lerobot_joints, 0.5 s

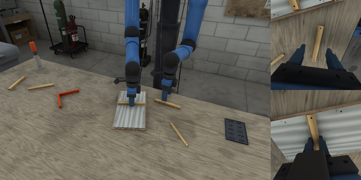R joints -26 29 55 -1 -84 -86, 553 10 27, 1 -2 -100, 93 37 0, 21. L joints -5 4 99 0 -103 92, 457 183 69, 0 0 -100, -100 5 0, 64. Torso joints 712. Base. Camera 1248 352 665, -74 -34 -58, -42 91 1
{"right_j1.pos": -26.2, "right_j2.pos": 29.4, "right_j3.pos": 55.0, "right_j4.pos": -1.4, "right_j5.pos": -84.0, "right_j6.pos": -85.6, "right_grip.pos": 22, "left_j1.pos": -4.7, "left_j2.pos": 3.7, "left_j3.pos": 99.4, "left_j4.pos": 0.1, "left_j5.pos": -102.9, "left_j6.pos": 91.7, "left_grip.pos": 68, "t1.pos": 711.6, "forward.pos": 0.0, "left.pos": 0.0, "turn_left.pos": 0.0}

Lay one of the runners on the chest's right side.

{"right_j1.pos": -25.7, "right_j2.pos": 30.1, "right_j3.pos": 53.2, "right_j4.pos": -0.7, "right_j5.pos": -83.1, "right_j6.pos": -86.2, "right_grip.pos": 0, "left_j1.pos": -4.7, "left_j2.pos": 3.9, "left_j3.pos": 99.1, "left_j4.pos": 0.2, "left_j5.pos": -102.9, "left_j6.pos": 91.7, "left_grip.pos": 68, "t1.pos": 711.3, "forward.pos": 0.0, "left.pos": 0.0, "turn_left.pos": 0.0}
